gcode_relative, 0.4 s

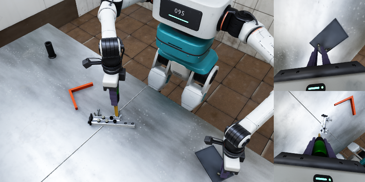R 579 -14 985, 0 0 -100, -85 -53 0, 36. L 495 471 792, 1 12 -99, -91 -42 -6, 16. Base. Camera 1000 405 1723, -52 -38 -76, -60 80 1

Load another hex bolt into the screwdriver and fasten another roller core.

T1 G91 G1 X0.0 Y0.0 Z0.0 A0.0 B0.0 C0.0 S0.0
T2 G91 G1 X0.4 Y-0.1 Z-12.1 A0.2 B-1.8 C0.0 S16.0
